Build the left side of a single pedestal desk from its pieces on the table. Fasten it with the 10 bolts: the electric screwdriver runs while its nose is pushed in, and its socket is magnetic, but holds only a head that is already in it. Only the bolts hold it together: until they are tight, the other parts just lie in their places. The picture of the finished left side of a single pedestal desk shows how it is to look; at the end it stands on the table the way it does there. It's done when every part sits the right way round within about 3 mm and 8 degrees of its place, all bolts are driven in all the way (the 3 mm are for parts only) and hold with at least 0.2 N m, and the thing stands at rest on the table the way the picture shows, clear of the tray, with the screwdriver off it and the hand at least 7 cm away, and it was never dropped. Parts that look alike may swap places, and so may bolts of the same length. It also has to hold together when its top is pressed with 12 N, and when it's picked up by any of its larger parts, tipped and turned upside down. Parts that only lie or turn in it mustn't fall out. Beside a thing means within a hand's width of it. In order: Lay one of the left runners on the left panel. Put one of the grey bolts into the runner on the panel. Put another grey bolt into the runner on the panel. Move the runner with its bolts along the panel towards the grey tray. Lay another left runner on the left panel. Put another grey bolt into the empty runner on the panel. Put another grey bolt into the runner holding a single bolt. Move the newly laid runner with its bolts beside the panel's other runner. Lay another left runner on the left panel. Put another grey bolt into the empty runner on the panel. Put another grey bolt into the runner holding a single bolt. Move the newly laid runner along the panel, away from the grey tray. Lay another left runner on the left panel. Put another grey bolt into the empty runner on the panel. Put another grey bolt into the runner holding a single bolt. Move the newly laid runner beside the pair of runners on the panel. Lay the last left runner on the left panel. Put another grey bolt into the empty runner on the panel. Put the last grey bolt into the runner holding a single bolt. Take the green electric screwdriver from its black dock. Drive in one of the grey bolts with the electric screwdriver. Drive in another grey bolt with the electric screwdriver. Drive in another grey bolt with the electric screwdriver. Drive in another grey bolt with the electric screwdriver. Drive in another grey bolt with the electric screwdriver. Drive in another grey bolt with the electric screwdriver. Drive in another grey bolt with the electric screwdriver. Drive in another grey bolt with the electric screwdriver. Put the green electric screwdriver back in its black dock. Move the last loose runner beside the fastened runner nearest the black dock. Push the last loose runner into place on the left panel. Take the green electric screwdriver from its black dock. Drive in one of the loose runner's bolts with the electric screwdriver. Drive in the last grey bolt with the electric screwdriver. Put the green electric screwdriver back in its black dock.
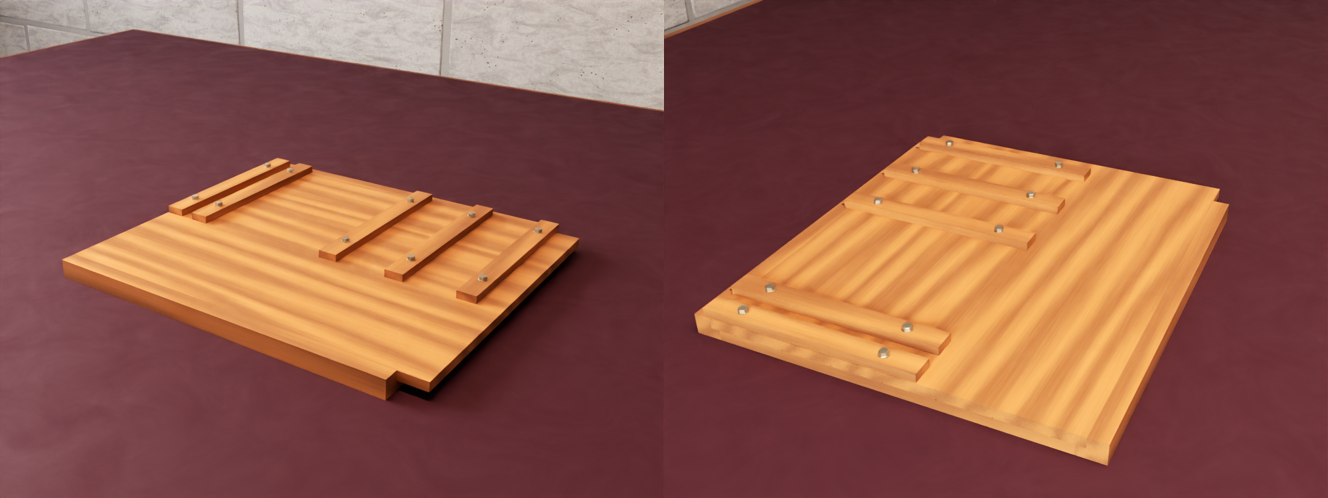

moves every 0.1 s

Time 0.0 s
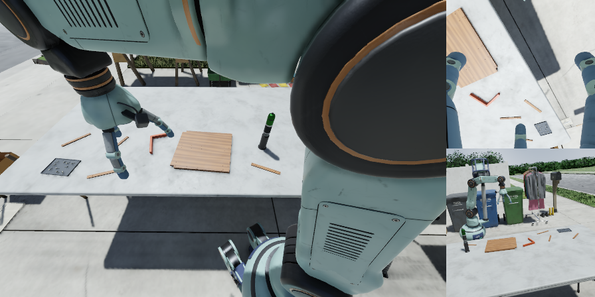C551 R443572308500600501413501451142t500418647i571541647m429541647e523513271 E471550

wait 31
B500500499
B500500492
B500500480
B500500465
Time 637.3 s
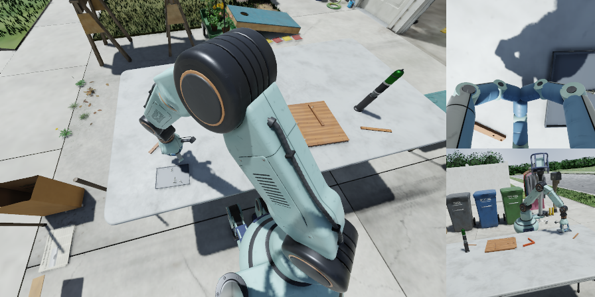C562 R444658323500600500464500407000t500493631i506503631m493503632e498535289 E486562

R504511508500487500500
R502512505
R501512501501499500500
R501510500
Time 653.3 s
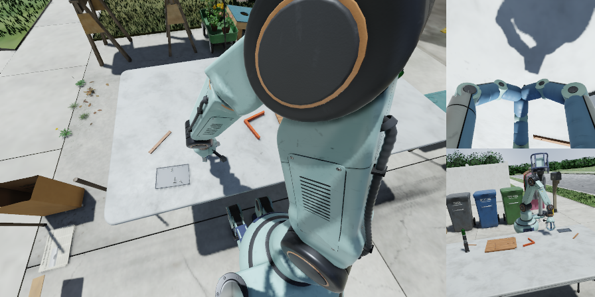C562 R481651326502596529406512467000t500493632i508504632m494504632e519518280 E486562

R531500510498509499500
R532499510498509500500
R531499510499508500500
R531499510499508499500
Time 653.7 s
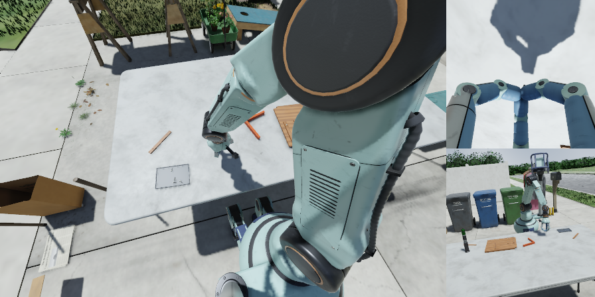C562 R496651330505596526403511479000t500493632i508504632m494504632e525517281 E486562

R531499511499509499500
R531499511499509500500
R531499510499509500500
R531499510500508499500
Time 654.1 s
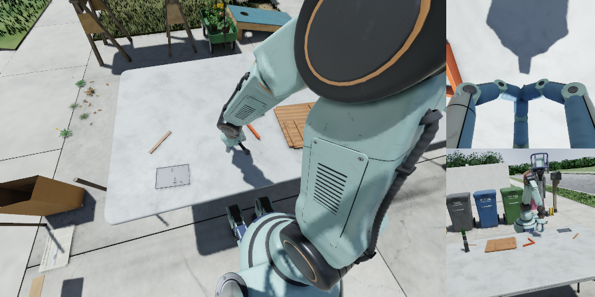C562 R510651335508597523401510492000t500493632i508504632m494504632e530516282 E486562

R531500510500508499500
R531500510499508499500
R531499511499509499500m503498498
R531499511499509499500
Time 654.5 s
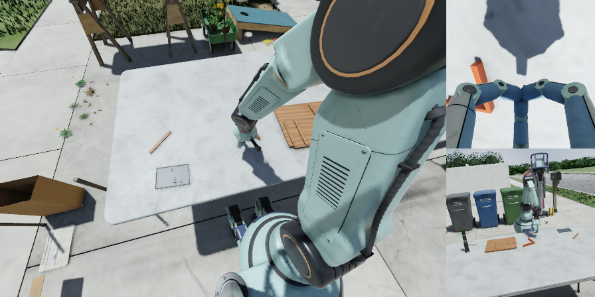C562 R524650339512597521401511505000t500493632i508504632m494504632e534516284 E486562

R531499510500508499500t500501500
R531499510500508499500
R531499510500509499500
R532500511500509499500
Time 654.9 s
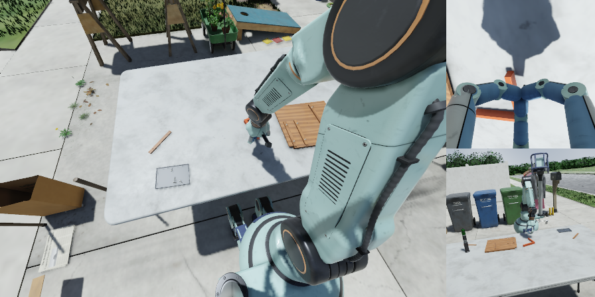C562 R538650344515597519402512517000t500493632i508504632m494504632e538517286 E486562

R532500511500509499500
R531499511500508499500
R532499511500508499500
R532499510500509499500
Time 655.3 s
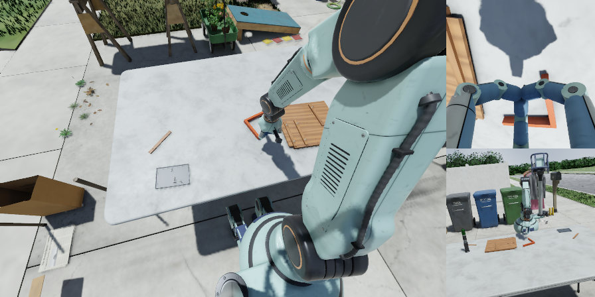C562 R552650348518597516405513530000t500493632i508504632m494504632e542518289 E486562

R532499510500509499500
R531499510500508498500
R531499510500508498500
R532500510500509499500
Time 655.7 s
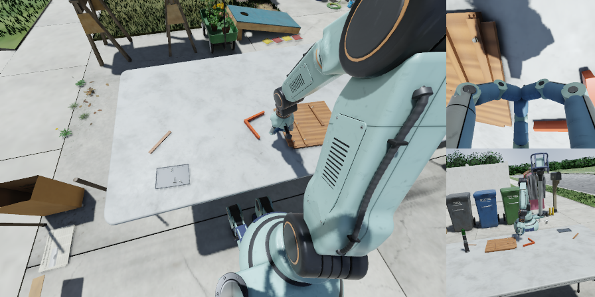C562 R566650353522597513410514542000t500493632i508504632m494504632e547520292 E486562

R532499511501509499500
R532499510501508498500
R531499510500508498500
R532499510500509498500
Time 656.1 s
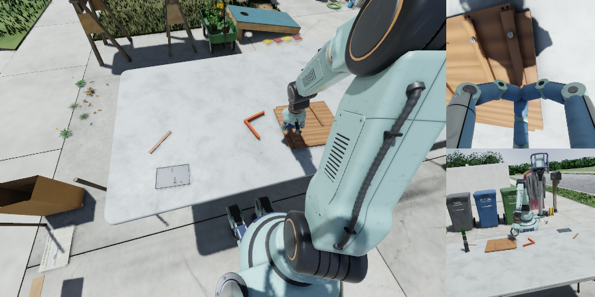C562 R580649357525596511417515553000t500493632i508504632m494504632e552523296 E486562

R532500510501509498500
R532499511501508498500
R531499511501508498500
R532499511501509498500
